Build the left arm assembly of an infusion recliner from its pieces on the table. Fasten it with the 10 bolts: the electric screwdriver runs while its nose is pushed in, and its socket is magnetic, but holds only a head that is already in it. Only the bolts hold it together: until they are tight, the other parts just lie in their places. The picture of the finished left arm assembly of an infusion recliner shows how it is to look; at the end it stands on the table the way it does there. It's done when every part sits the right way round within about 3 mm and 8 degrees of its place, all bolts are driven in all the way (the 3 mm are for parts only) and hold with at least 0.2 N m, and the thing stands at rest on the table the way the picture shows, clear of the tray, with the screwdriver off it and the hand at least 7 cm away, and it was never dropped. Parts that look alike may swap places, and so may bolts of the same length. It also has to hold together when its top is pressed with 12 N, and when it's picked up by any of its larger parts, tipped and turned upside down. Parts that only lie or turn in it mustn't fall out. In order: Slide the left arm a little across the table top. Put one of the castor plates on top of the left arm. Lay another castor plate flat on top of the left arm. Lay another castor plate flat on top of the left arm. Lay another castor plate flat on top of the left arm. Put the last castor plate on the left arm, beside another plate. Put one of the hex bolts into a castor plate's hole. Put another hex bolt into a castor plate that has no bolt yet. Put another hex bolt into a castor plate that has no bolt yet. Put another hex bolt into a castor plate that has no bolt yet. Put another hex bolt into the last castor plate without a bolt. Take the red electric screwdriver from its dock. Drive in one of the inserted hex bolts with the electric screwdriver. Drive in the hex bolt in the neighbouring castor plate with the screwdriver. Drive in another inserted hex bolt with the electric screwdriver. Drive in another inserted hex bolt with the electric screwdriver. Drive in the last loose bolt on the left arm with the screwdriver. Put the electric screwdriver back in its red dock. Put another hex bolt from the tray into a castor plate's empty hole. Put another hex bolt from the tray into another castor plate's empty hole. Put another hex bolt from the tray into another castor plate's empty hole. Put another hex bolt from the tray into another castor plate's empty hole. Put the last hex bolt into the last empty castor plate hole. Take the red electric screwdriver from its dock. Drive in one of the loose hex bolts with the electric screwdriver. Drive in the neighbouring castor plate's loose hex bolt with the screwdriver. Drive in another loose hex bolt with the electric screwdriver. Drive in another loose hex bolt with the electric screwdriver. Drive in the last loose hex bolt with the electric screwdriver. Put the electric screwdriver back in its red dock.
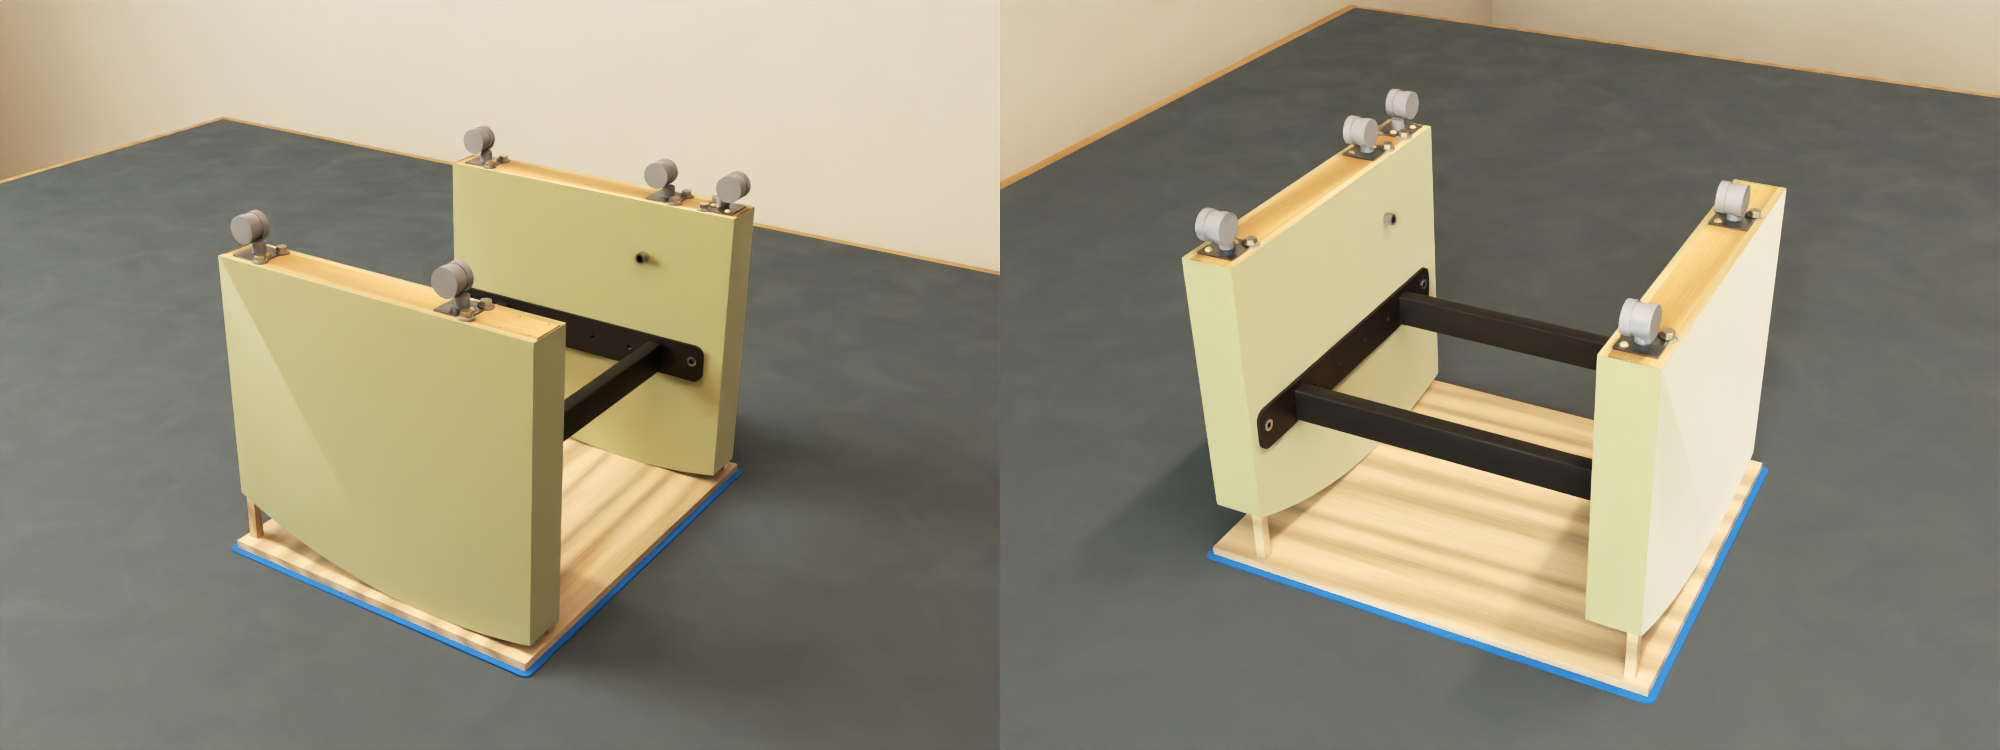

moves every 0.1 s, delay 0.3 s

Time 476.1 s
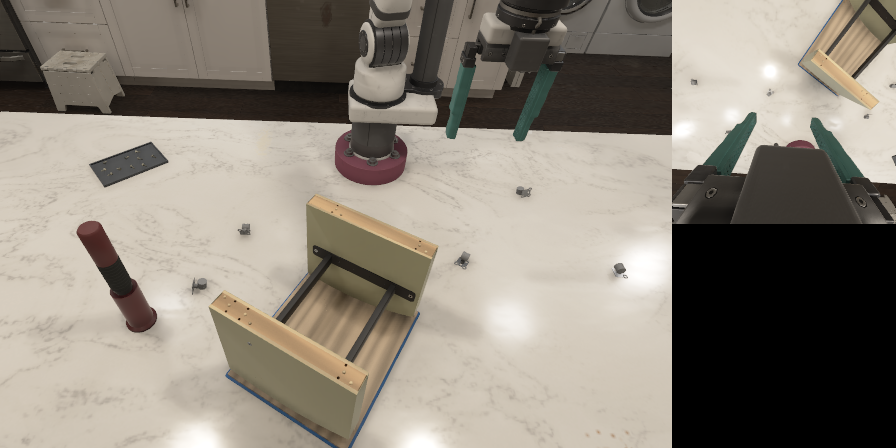C546 R549578366501600500400501502080

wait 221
R499500499
R497502496501501500500
R494505492502503500500
R487509486503506499500
R479512480504509499500
R472516474505511499500
R467519470505512499460
R464521469505512499500
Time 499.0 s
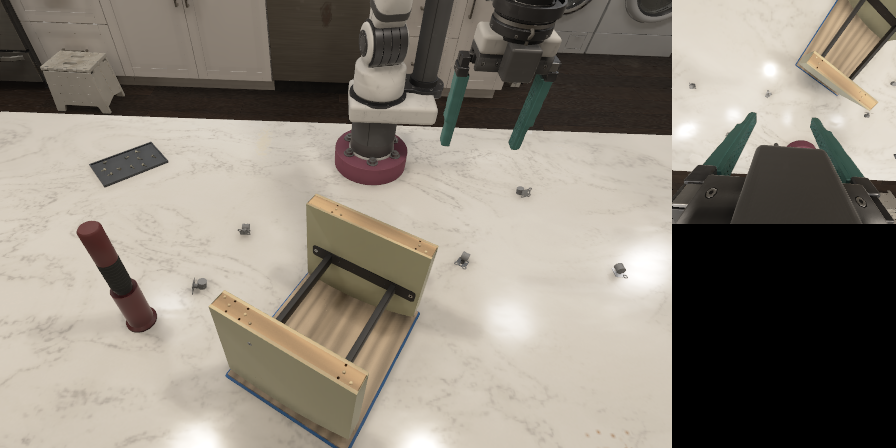C546 R546580362501600503400501507080

R463522470505512499500
R463525474505512499500
R462528478505512499500
R462531481505512499500
R463535484504511499500
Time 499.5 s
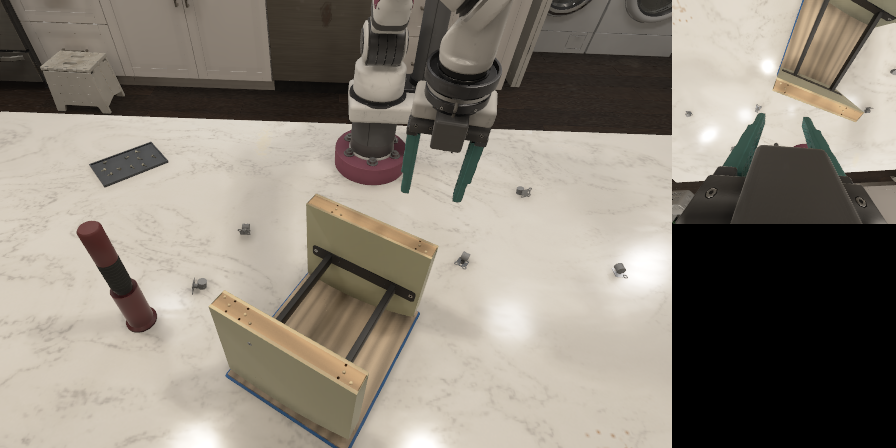C546 R529590347506599513404502528047

R468541490503509500500
R476545497503507500500
R489547504502505500500
R500547510
R505542512499501501500
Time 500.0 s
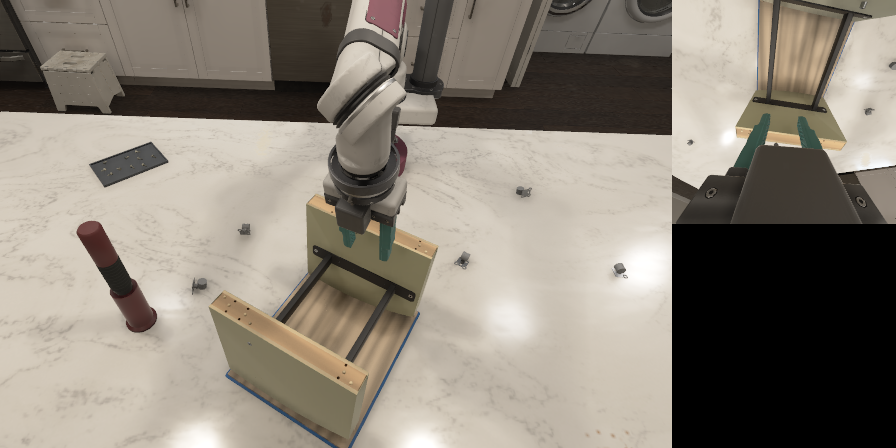C546 R509608339513597521412501547040

R505535510
R505526507
R504518505500500500500
R502509502
hold
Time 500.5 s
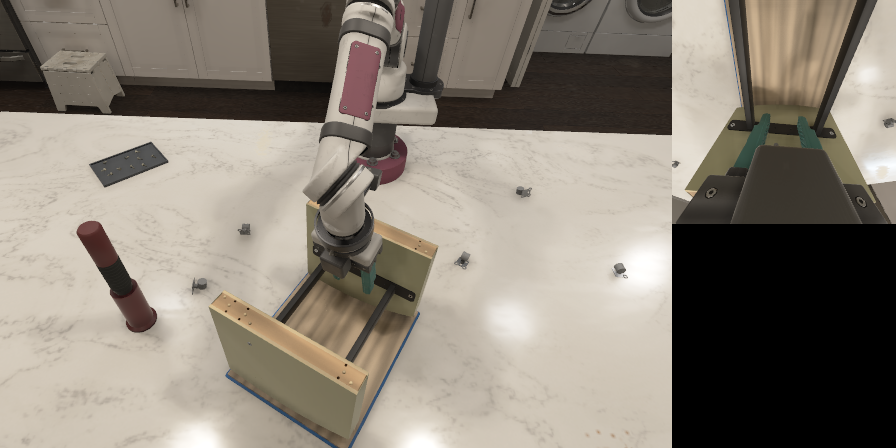C546 R508631343514597522414500551040

R500500500
hold
hold
hold
hold
hold
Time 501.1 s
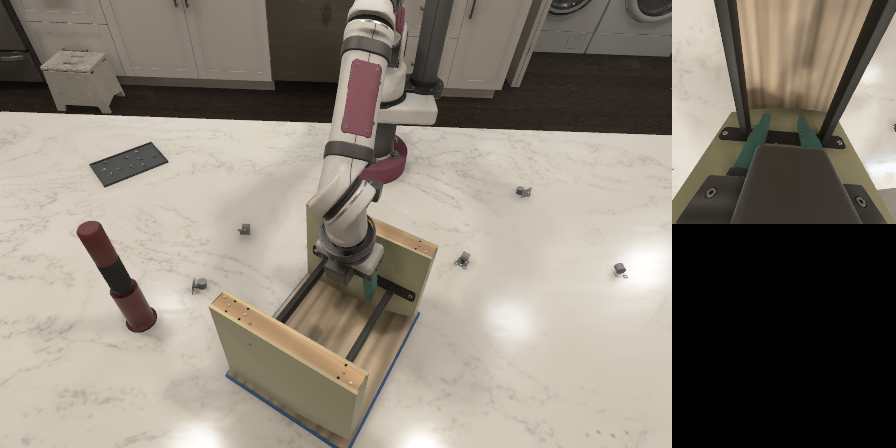C546 R509636344514597522414500551040

R501500501
R502501502
R503501504
R504502506
R506503508
R507502510
R507501511
R509500515
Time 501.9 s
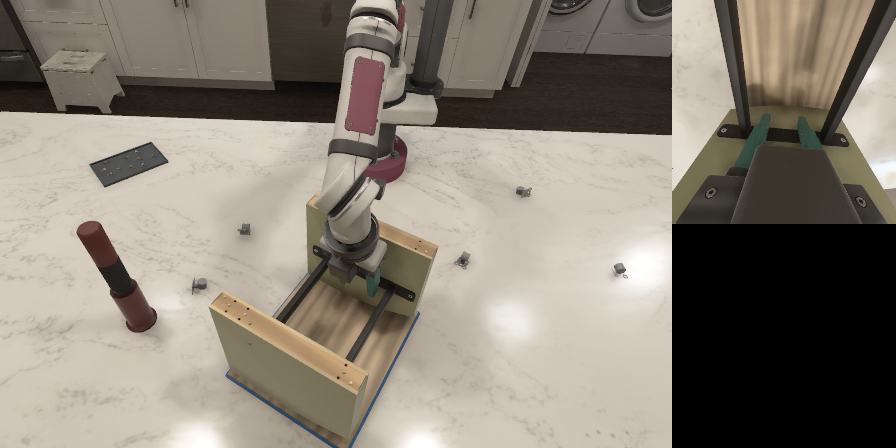C546 R511637346514597522414500551040

R512500519
R513500520
R513500520
R514500520
R514500520
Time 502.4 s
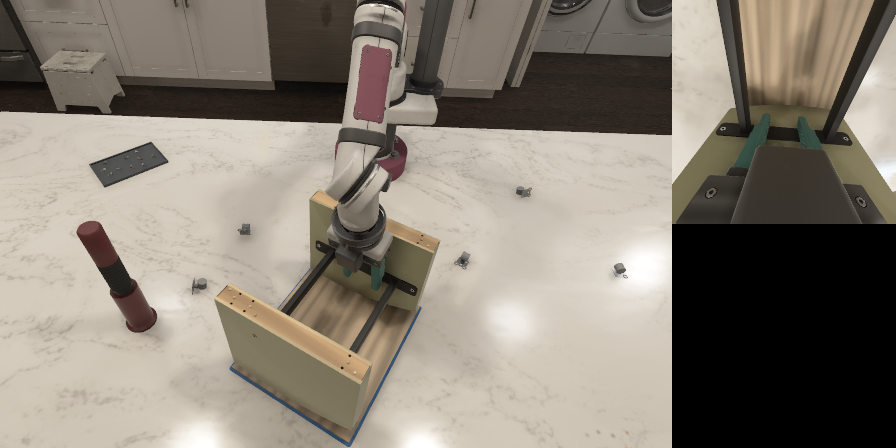C546 R513637350512597519414500552040

R513501520
R512501520
R512501520
R512500518
R510500515
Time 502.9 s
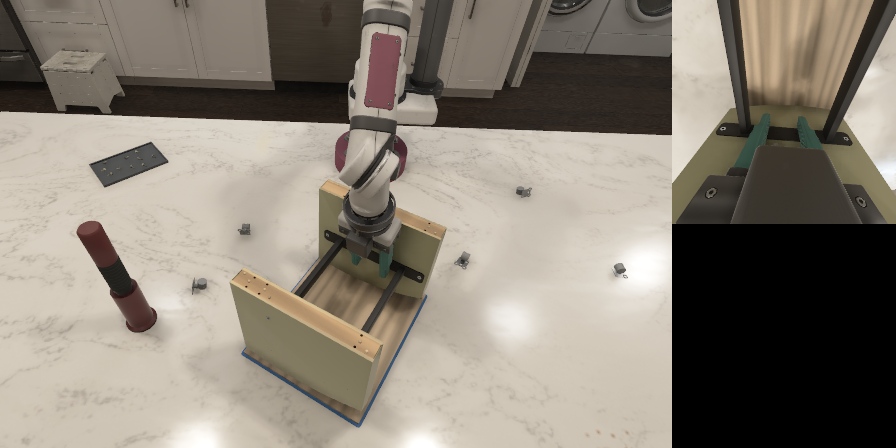C546 R516637356512598519414501552040

R506500509
R503500502
R501500500
R501500500
hold
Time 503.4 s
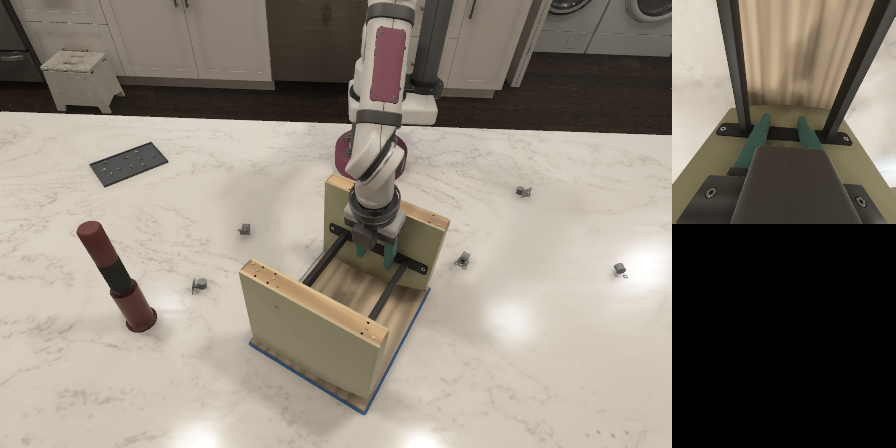C546 R518637360512597520414500552040

hold
hold
hold
hold
hold
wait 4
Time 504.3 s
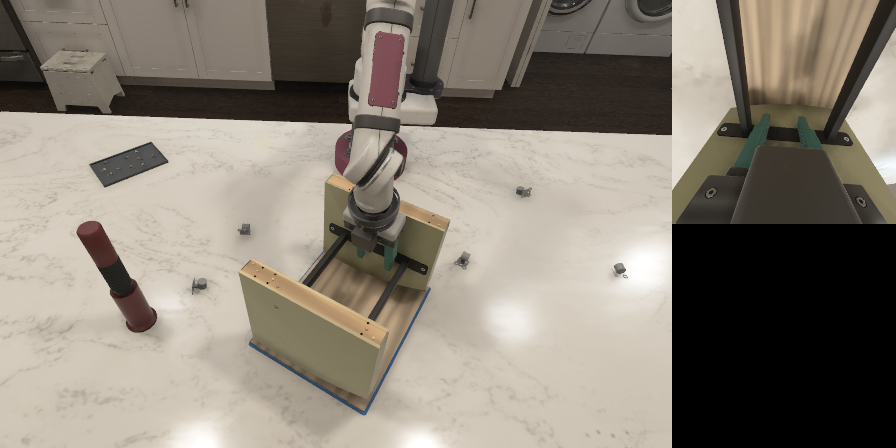C546 R518637360514597522414500552040

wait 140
R500498500
R499492497
R497483495
R495472492
R493463489
R492456486
R492453485500498500500
R500452491499490501500
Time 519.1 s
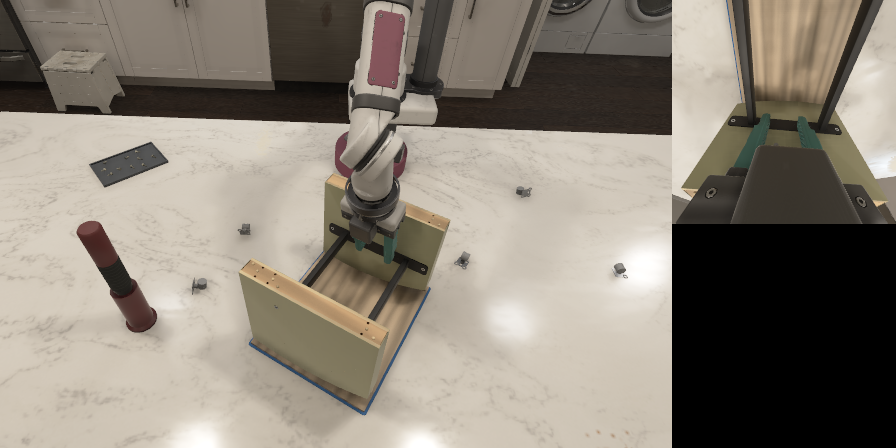C546 R517628357514597522414500552040

R509454499498481502500
R516465504498471503500
R520477507498465503483
R521485510498462503500
R521489512499461503500
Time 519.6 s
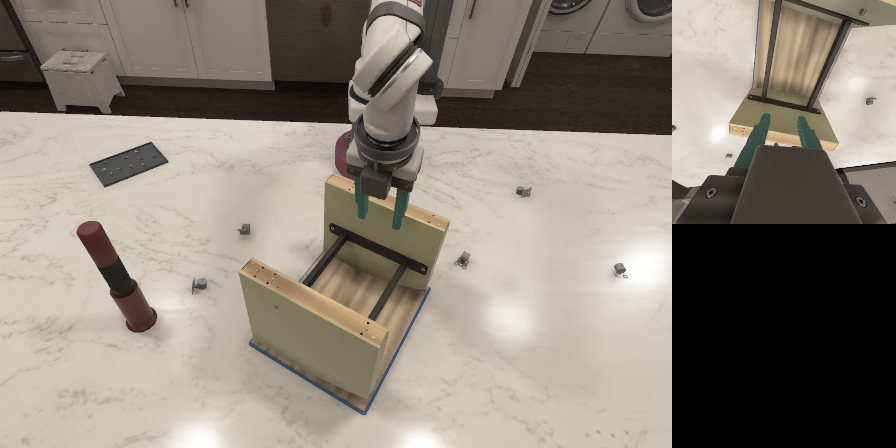C546 R517604353507597521406500534040

R521494514499461502500
R522497514500462502500
R522500514500462502500
R522502513500461501500
R522505512501461501500
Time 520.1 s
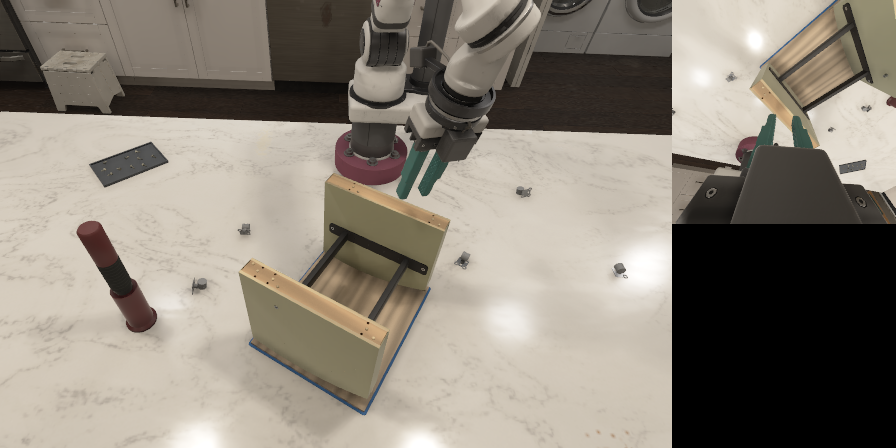C546 R528598359488598516407494464023

R522507510501462502500
R523509510502462501500
R524511511502462501500
R524513511502462501500
R524516511502462501500
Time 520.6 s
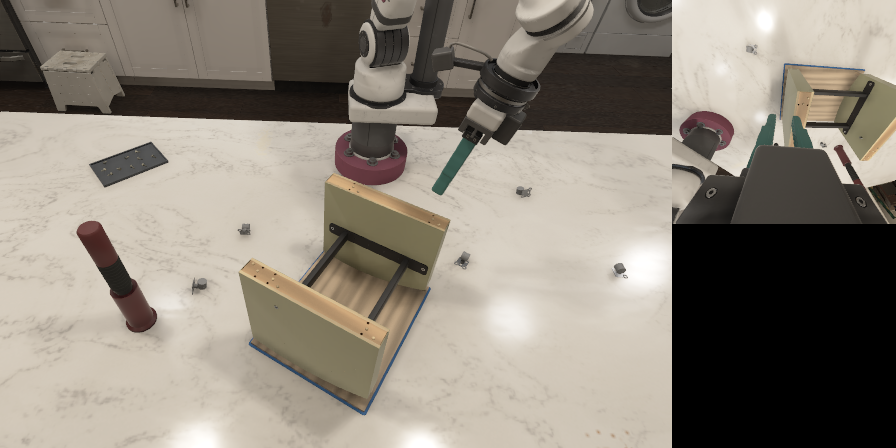C546 R540600365476597503454492412023

R523520510502463501500
R523523510502463501500
R523528511503464501500
R522533511503465501500
R520540509502468500500
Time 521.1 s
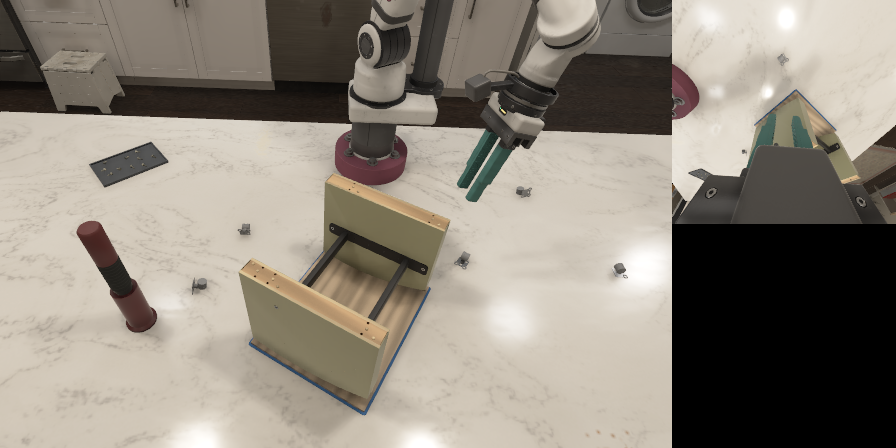C546 R553609370476596489523495403023

R517545507502472500500
R512544504502480500500
R507538501501488499500
R503527500501494499500
R501517500
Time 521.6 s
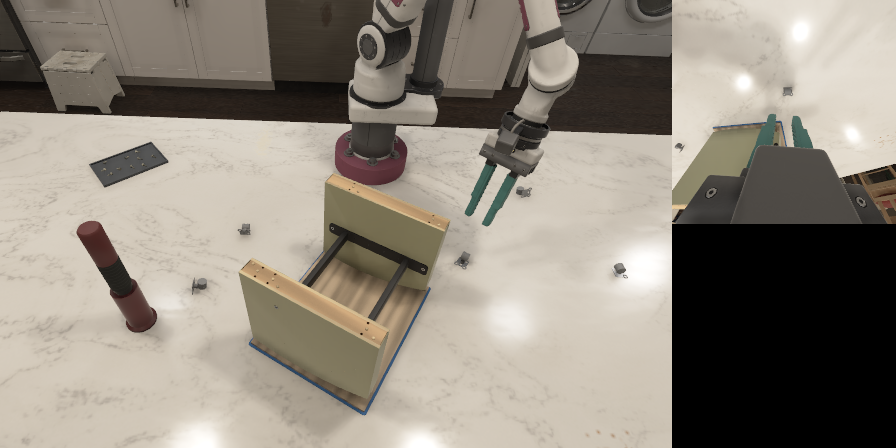C546 R563629375481596481574501433023

R500508499
hold
hold
hold
hold
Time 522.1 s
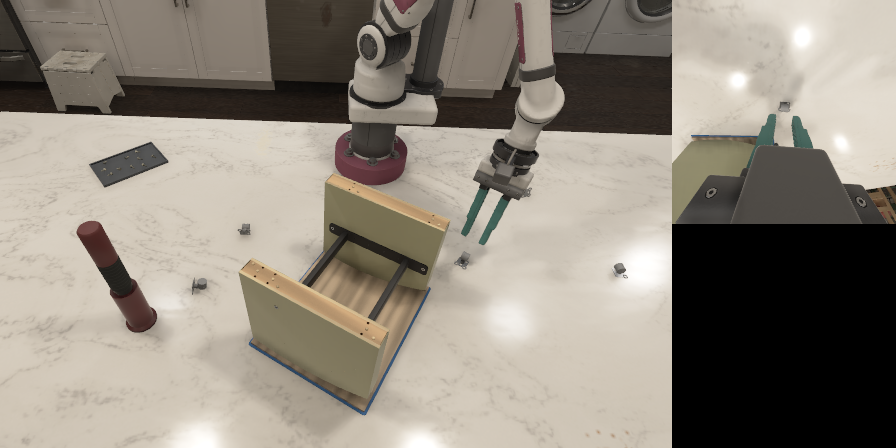C546 R565640375483597481579501439023

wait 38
R499502500
R499505500
R499510499
R499515499499500499500
R499518498
R499518498
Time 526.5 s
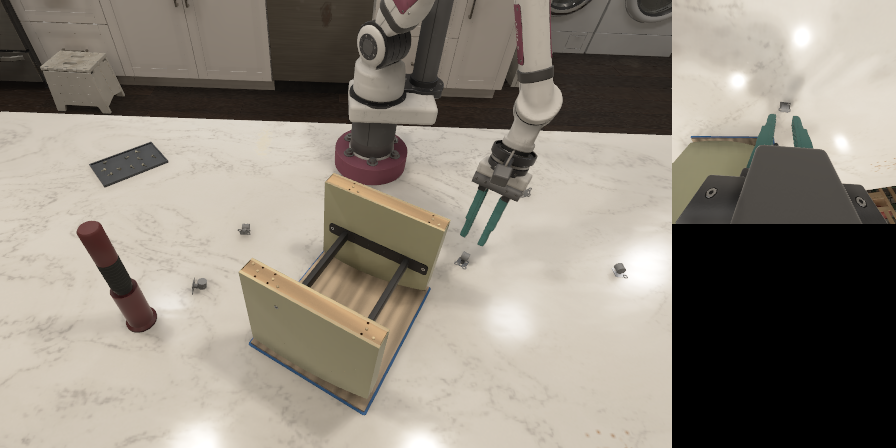C546 R564641375483597481579501439023

R499516498500499500500
R499512498
R499507498
R499504498
R499502498
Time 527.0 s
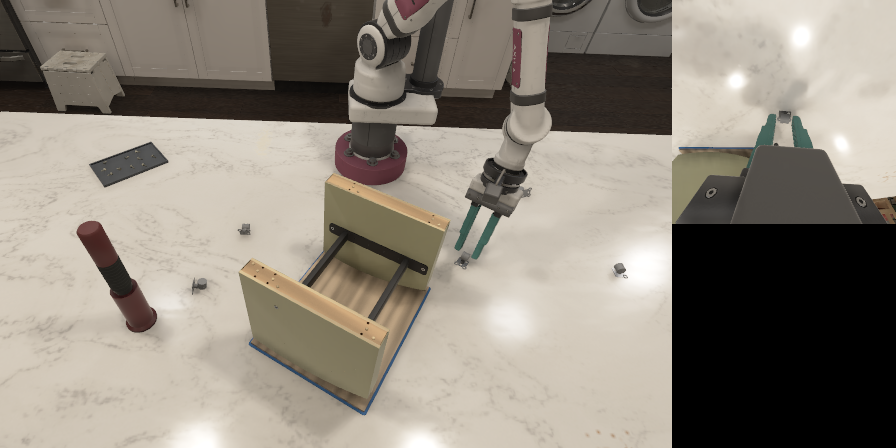C546 R564650374484597480579500439023

R499501499
hold
R500500500500500500477
hold
hold
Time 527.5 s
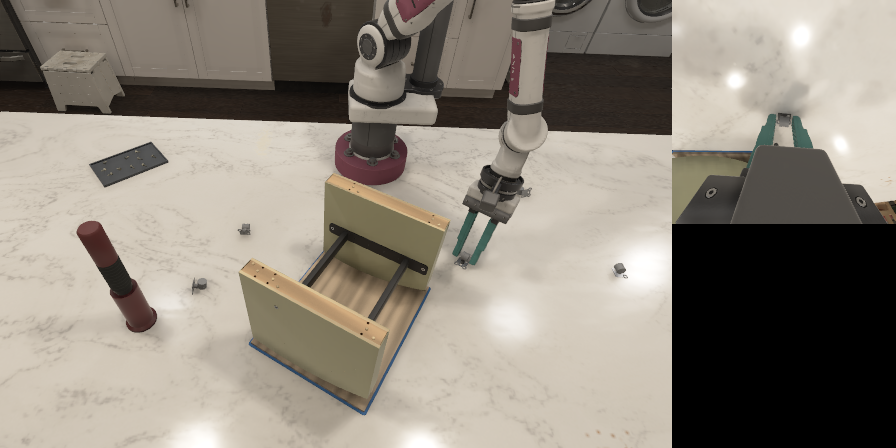C546 R563652373484597480579500439023

hold
hold
hold
hold
hold
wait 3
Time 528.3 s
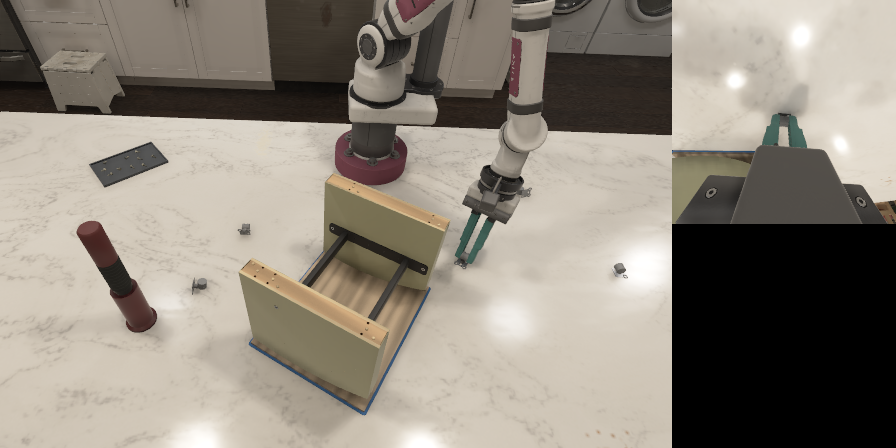C546 R563652373484597480579500439012

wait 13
R500496500
R499489499
R498478499500501500500
R496468500499503501500
R492459500499506502500
R486452499498509502500
R480450499498514502500
R477451499498518503500
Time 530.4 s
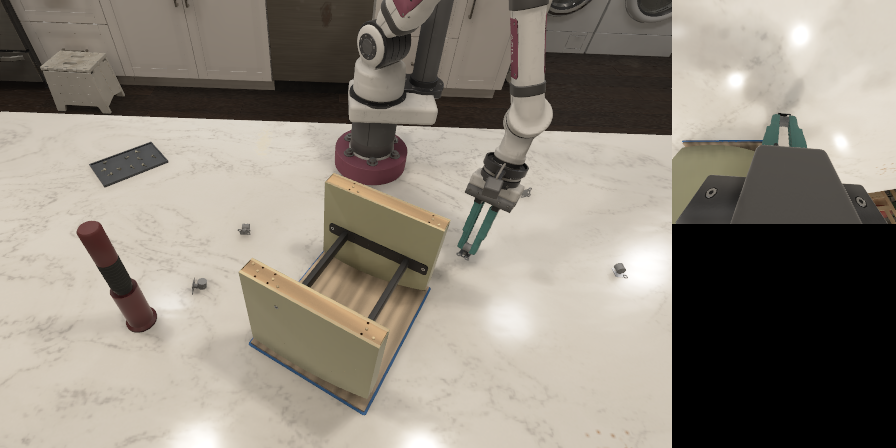C546 R562643373484597479578500438012

R473454498497521504500
R469457496497524504500
R465460496498527504500
R462463498498529504500
R460467499499531503500
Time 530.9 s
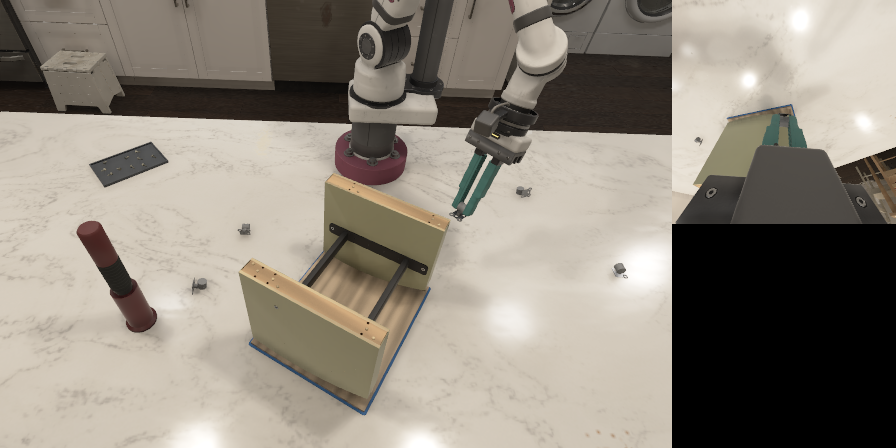C546 R552617372476595480559498419012

R459471498499532501500
R458476498500533500500
R457481500501533499500
R457486500501532498500
R459491500501531496500
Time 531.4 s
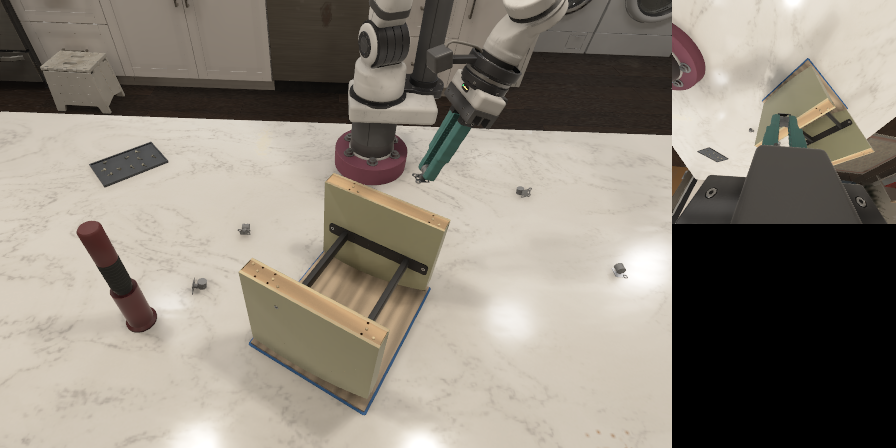C546 R532598372467594494510497401012

R467501500500525496500
R477513499500517498500
R487517499500510500500
R495514499500504500500
R499508500
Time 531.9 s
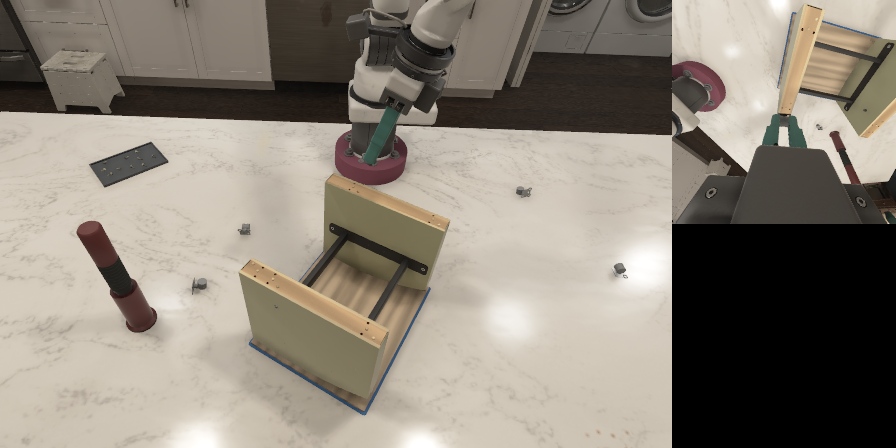C546 R512593372477597511456500410012

hold
hold
hold
hold
hold
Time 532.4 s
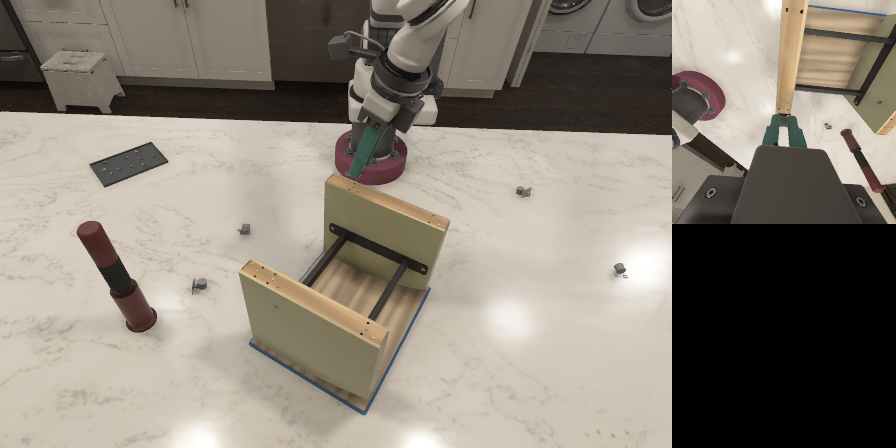C546 R508599372478597514449501414012

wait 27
R500501500
hold
R500503500
R501506499499500499500
R501508499
R501509500
R502508500499501499500
R502507500
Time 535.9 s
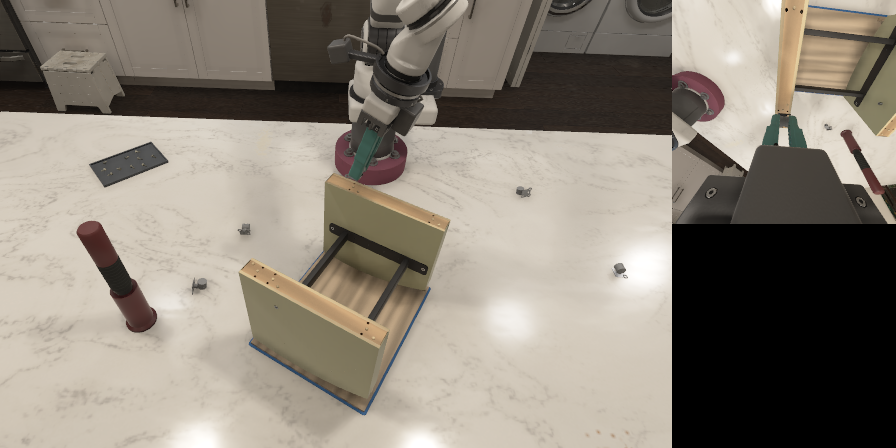C546 R508600372479597513449500414012

R501506500500500499500
R501504499500500499500
R501503499
hold
R500501500
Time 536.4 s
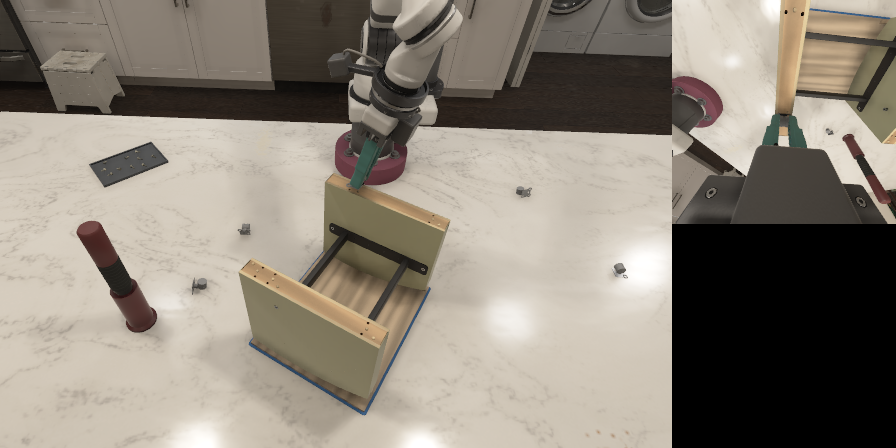C546 R509604372480597513448500415012

hold
R500501500
R500501500
R500501500
R500501500
R500501501
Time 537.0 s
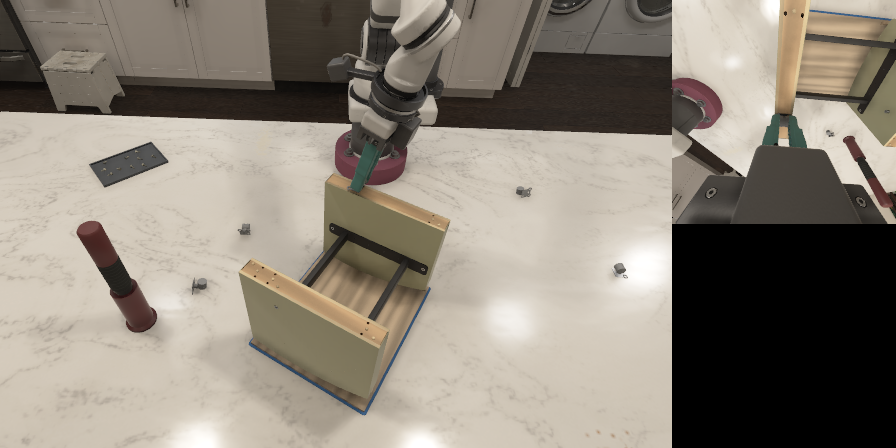C546 R509605371481597512448500415012

R500502501
hold
hold
hold
hold
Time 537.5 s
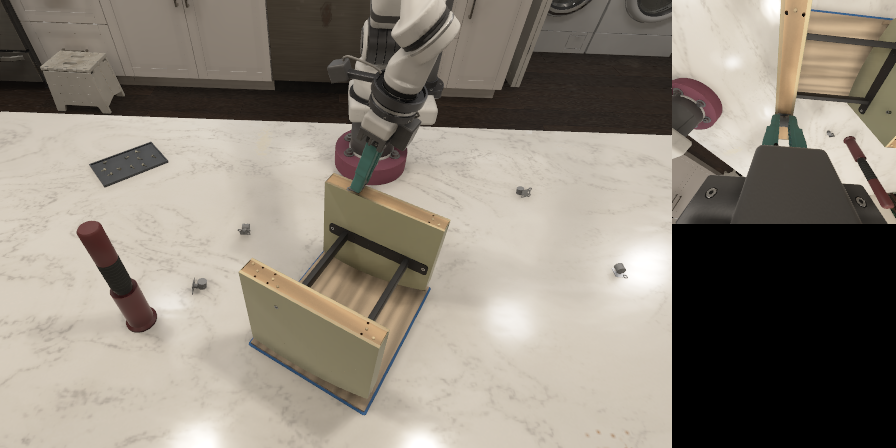C546 R509606372481597512448500415012

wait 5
R500500499
R500500499500500500514
R500500499500500500508
hold
hold
hold
R500496500
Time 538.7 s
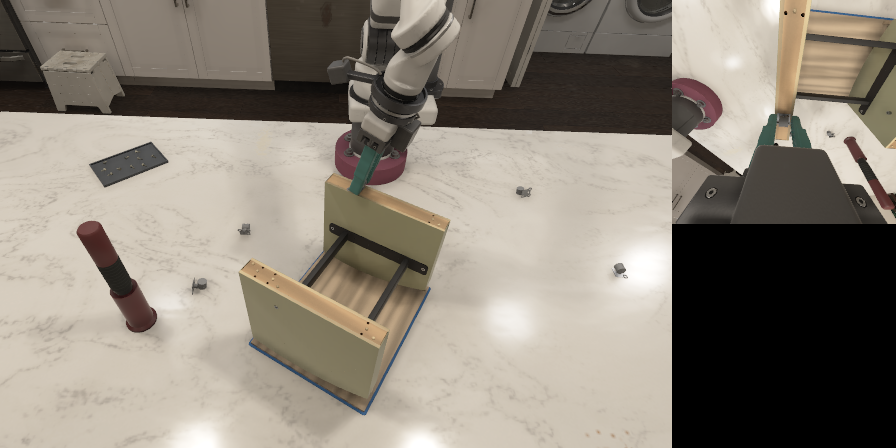C546 R509606371481597513448501415020

R500492500500500500517
R501487500
R503483499
R503484498
R501488499
R500493499
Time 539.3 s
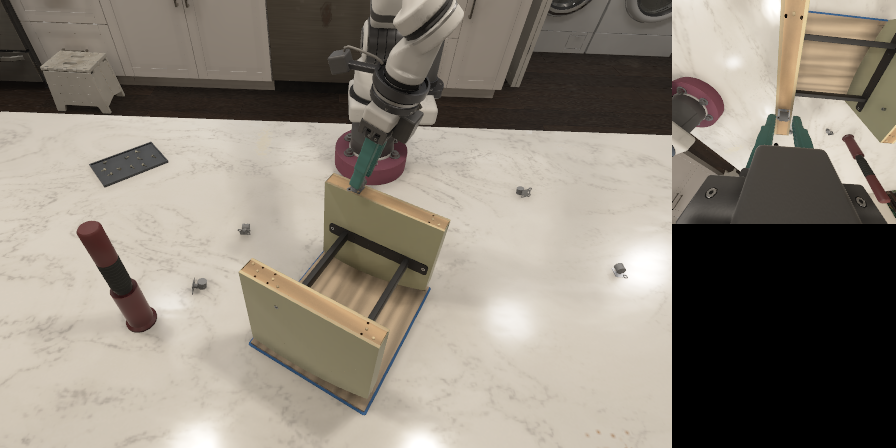C546 R510602371481597512448501415031

hold
hold
hold
hold
hold
hold
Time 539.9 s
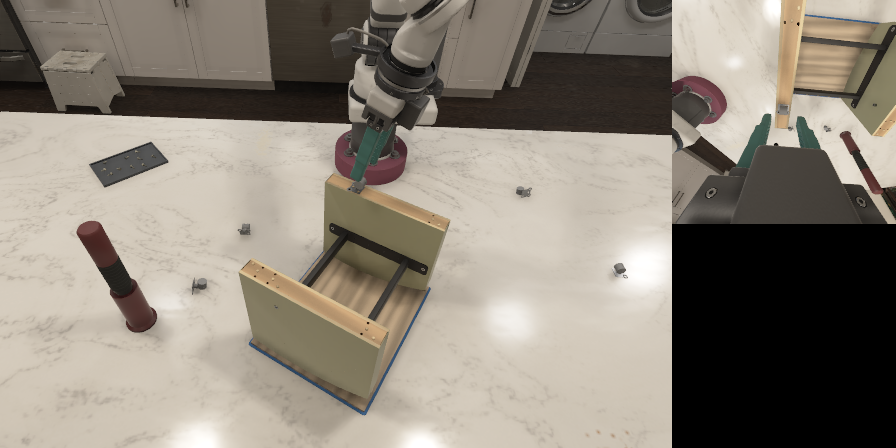C546 R510597371481597513448501415037

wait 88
R500499500
R499494501
R498489501499503499500
R495488503499512497500
R492489505498521494500
R488495508498530492500
R485502509498535492500
R483506509498537492500
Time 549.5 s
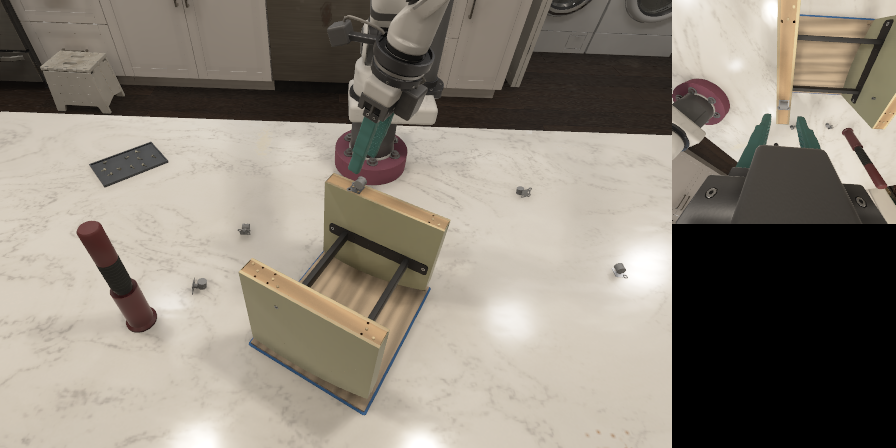C546 R509594371484598513441501419037

R482508510499537492500
R481509510499538493500
R482510510499538493486
R482511511500537493500
R483511510501537494500
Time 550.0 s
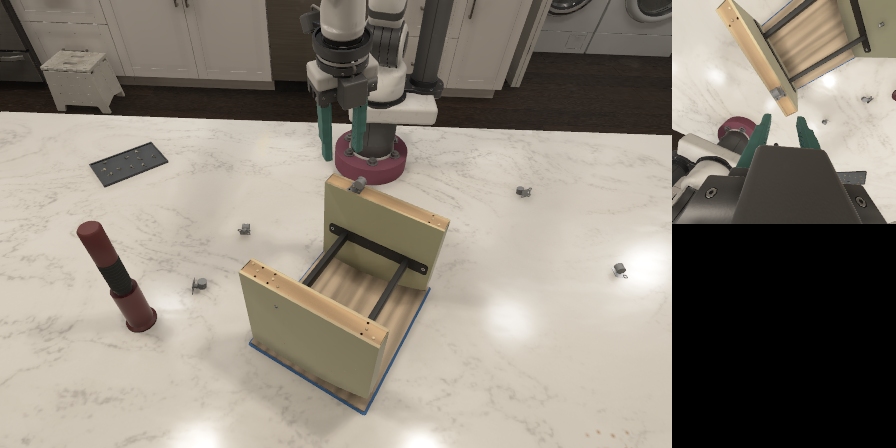C546 R501594376508599511406511469037

R483511509501538494500
R484511508501538494500
R483510507502538494500
R483510507502538494500
R482512508503538493500
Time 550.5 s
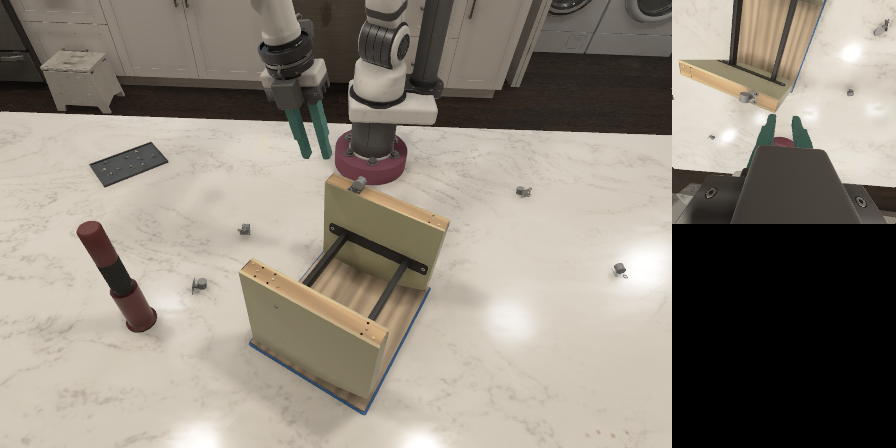C546 R492600381525597499410524537023

R482513508503537493500
R481513507503538494500
R481514507503538494500
R481514507503538493500
R481514507503537493500
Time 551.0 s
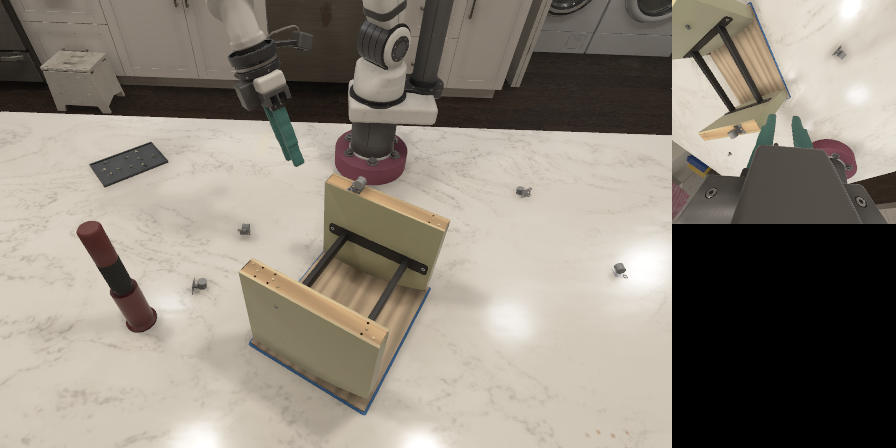C546 R483606385531593481461531587023

R481514507504537493500
R482515507504538493500
R482515507503538493500
R481516507503537493500
R481517507504537492500
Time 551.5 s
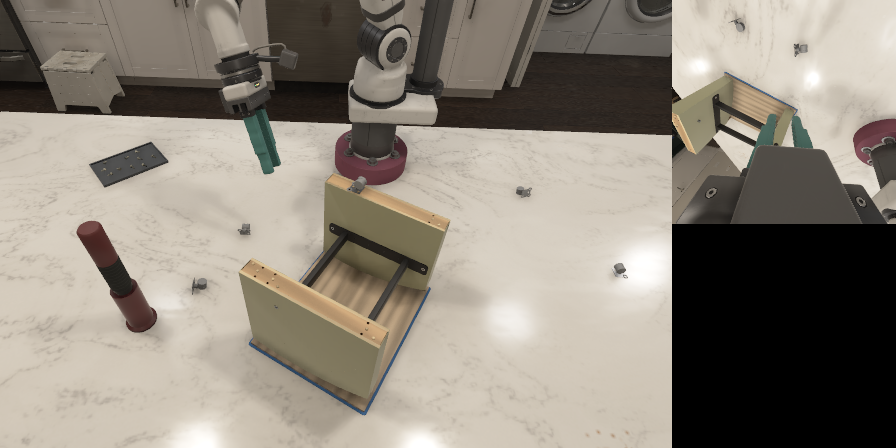C546 R472614389526591466531525592023

R480519507504538492500
R480523506503537492500
R481527505503535493500
R485529503503529494500
R490528501502521496500
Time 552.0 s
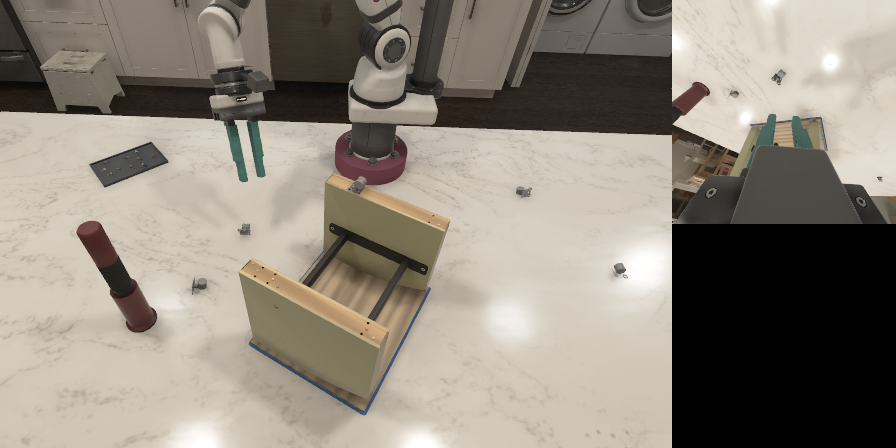C546 R462623393513590458586511549023

R494523498501512498500
R497516497501504500500
R499507497
R500502499
hold
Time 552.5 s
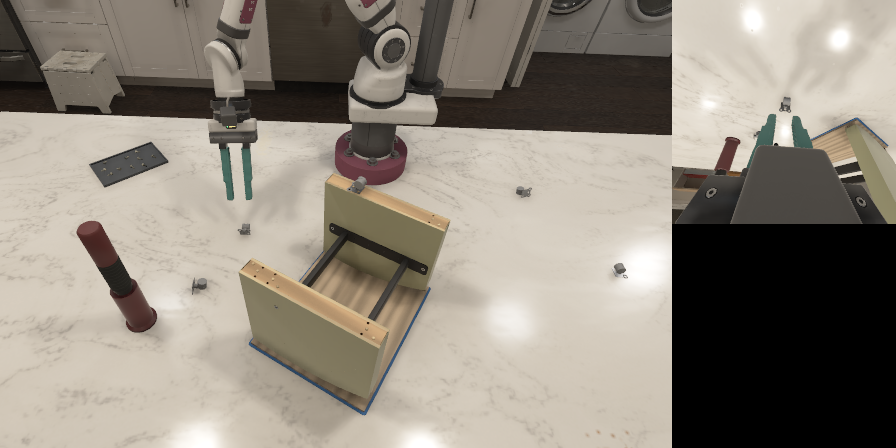C546 R455638395503591458600499505023

hold
hold
hold
hold
hold
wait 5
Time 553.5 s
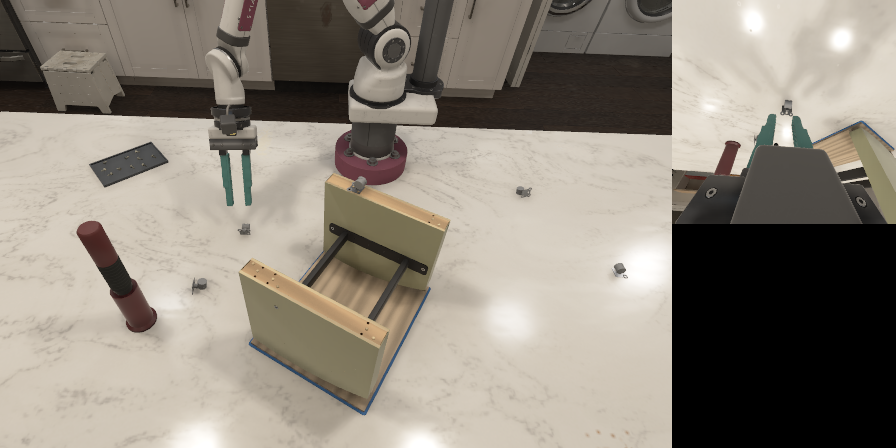C546 R455640394502591458600500505023

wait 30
R501502499500501500500
R502505499
R502509498500502500500
R503514496500503500500
R503518496500503500500
R502519496500503500500
R501516495
R501511495
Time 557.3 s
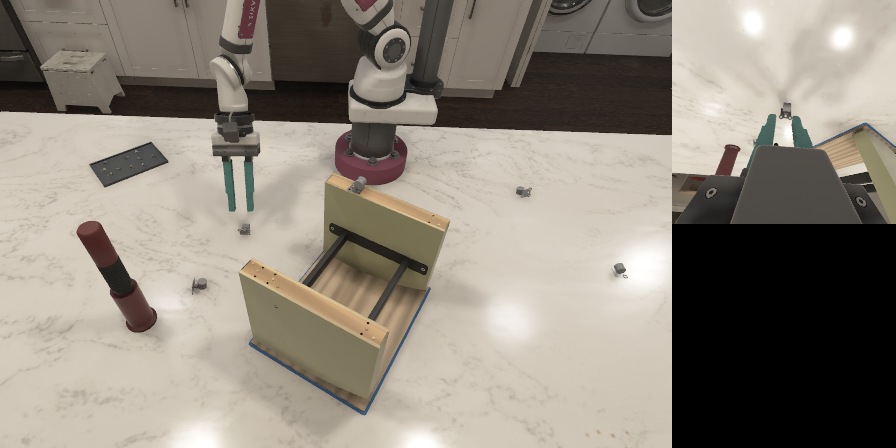C546 R456644393501591458600500502023

R501507497
R501505498
R500503499
hold
hold
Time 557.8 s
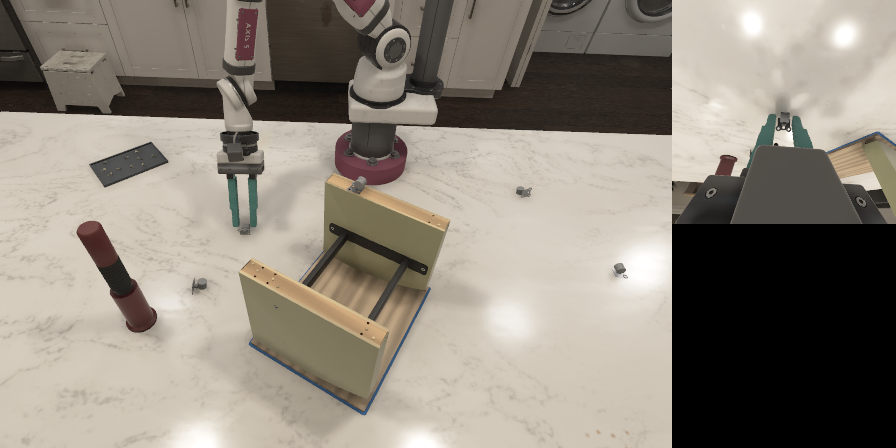C546 R457651391500591458600500499023

R500500500500500500477
hold
hold
hold
hold
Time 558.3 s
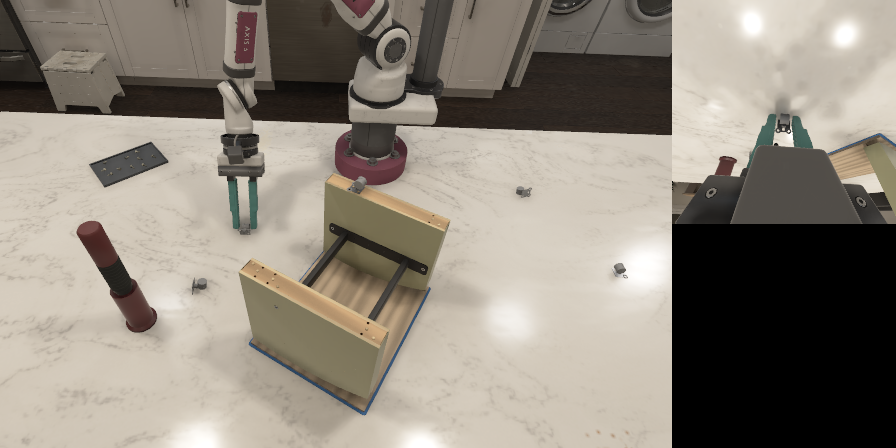C546 R457652390500591458600500499017

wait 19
R500496500
R500490499
R500480496498496502500
R502471492496489505500
R505467488494480508500
R507466484492473511500
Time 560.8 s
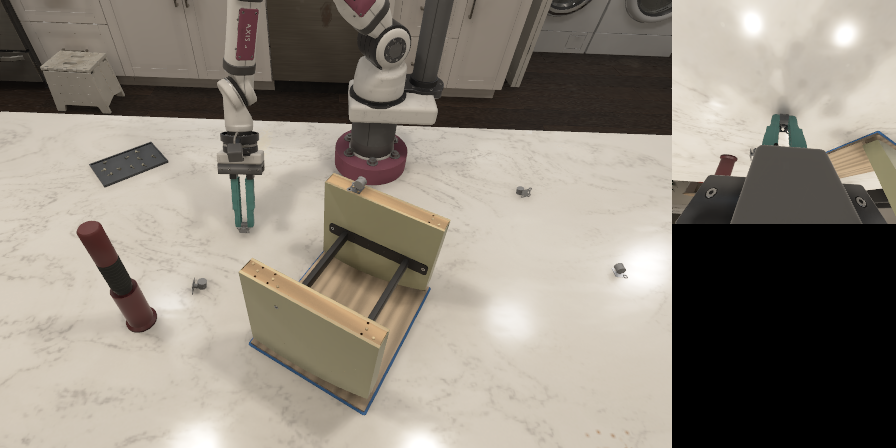C546 R457650390500591458600500499012

R509469480490468513500
R509473477489466514500
R509477477488466515500
R509479478488467516500
R509480477488467516500
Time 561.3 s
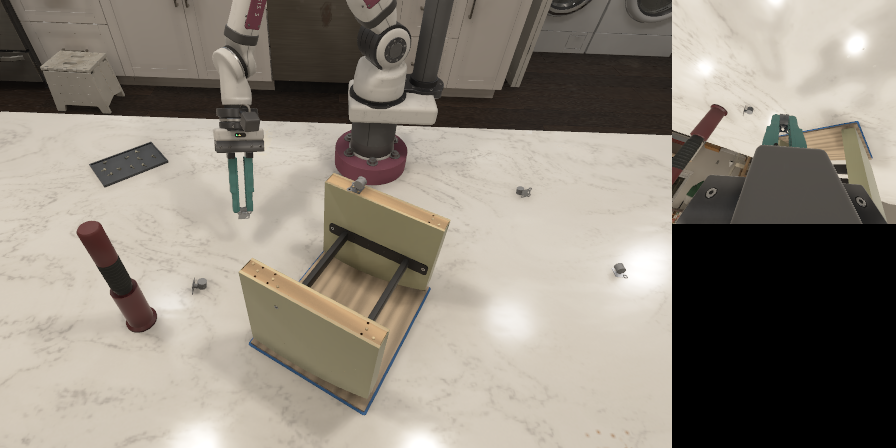C546 R459633383502586449592519535012

R509480477488467516500
R509480477487467517500
R508481478487468517500
R509483478487468517500
R509484478487468517500
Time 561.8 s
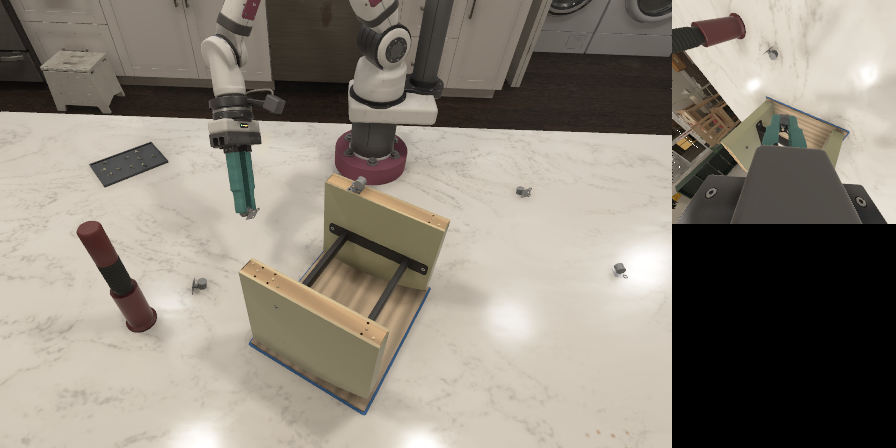C546 R464622371514576437546551573012

R509484479486469517500
R508485479486469518500
R508486479485469518500
R510486480485469518500
R510485481484469518500
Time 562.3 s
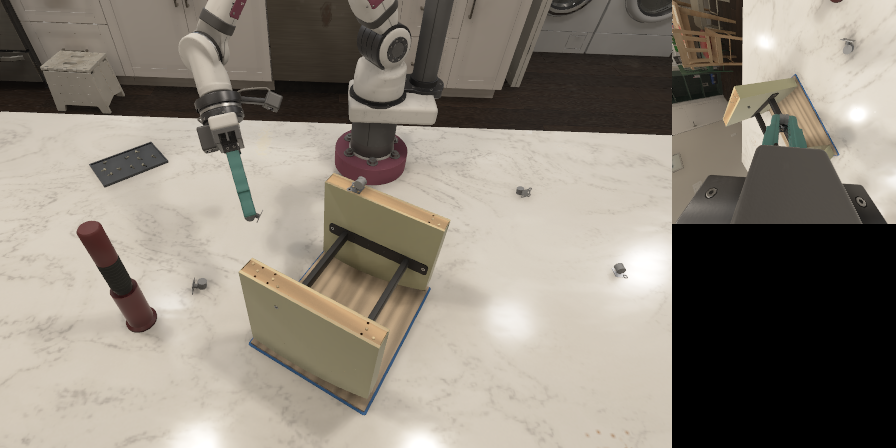C546 R469612359529568433481573566012

R510485480484469517500
R509485479484470517500
R508486477483470517500
R509487477482470517500
R509489477482470516500
